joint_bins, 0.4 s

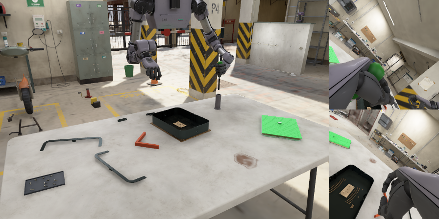R joints -14 7 131 11 -75 -5, 402 -269 291, 9 2 -100, 98 17 9, 1, tips 16 35 108, 22 58 109, 5 44 74, -11 40 66, -27 38 59. L joints -29 37 106 149 -43 -32, 319 188 319, 9 -100 5, -99 -9 -8, 5, tips 15 -19 127, 19 -34 116, 5 -43 77, -11 -39 75, -26 -36 72. Torso joints 643. Base. Camera 1663 -758 641, -85 37 -37, 40 92 -1

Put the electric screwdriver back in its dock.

128 128 128 128 128 128 3 128 128 128 128 128 128 128 128 128 128 128 128 128 128 128 134 118 110 121 114 125 0 128 128 128 128 129 127 128 128 128 128 128 128 128 128 128 128 128 128 128
